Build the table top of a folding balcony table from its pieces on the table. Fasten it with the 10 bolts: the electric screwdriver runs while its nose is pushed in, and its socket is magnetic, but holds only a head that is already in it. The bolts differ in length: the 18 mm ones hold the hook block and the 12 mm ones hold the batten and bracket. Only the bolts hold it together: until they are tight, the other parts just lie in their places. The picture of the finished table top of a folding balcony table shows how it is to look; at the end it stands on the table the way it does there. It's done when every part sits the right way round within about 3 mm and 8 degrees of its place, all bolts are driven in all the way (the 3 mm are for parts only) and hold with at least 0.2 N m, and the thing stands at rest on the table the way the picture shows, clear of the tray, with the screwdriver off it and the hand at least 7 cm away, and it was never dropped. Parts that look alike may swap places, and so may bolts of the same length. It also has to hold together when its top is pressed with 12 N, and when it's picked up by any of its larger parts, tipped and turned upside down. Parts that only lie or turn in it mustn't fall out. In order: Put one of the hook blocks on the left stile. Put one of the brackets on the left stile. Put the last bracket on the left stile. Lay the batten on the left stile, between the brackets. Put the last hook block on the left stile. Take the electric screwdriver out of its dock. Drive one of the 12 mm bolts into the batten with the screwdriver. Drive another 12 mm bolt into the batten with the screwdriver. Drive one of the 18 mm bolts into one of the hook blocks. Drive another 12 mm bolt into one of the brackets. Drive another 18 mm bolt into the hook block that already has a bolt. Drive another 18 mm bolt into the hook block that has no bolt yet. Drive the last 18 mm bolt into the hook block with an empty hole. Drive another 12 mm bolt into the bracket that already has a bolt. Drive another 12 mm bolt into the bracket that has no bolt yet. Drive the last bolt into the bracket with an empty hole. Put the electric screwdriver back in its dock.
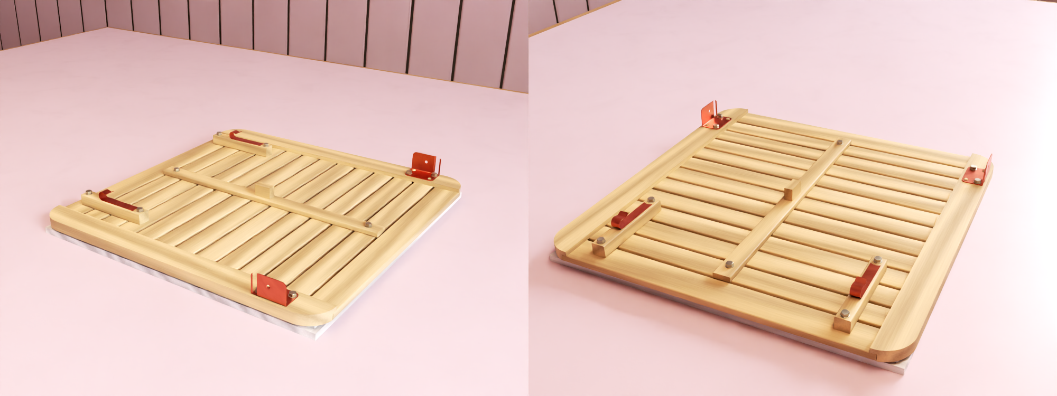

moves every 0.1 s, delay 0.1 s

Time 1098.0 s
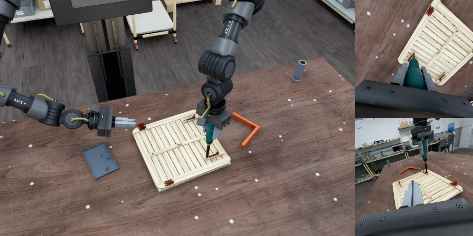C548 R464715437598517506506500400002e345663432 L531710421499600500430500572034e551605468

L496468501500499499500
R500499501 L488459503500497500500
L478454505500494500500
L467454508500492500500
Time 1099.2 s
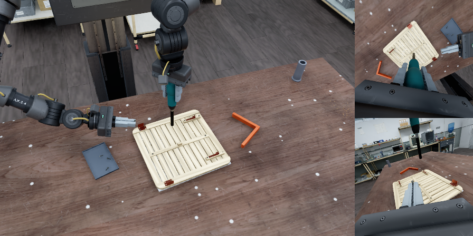C548 R464715438598517506506500400002e345663432 L492672430500600500410500544034e537578463

L444485515501486500500
L448491515501486500500
R500500500 L453497513500488501500
L464504510500491500500
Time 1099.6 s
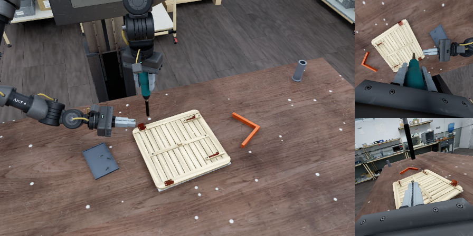C548 R464715438598517506506500400002e345663432 L472667436500600500404500526034e523576457

L477510507500494500500
L488512504
L496510501
L500506500e499502499
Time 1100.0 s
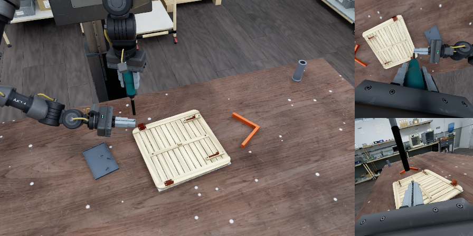C548 R463715437598517506506500400002e345663432 L463671438500600500402500519034e517579455

hold
L500500501
hold
hold
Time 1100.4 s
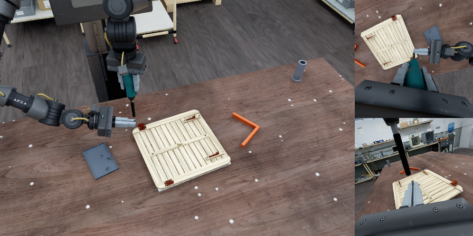C548 R464715438598517506506500400002e345663432 L463672438500600500402500519034e517579454

hold
hold
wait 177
L500499500
L500501498
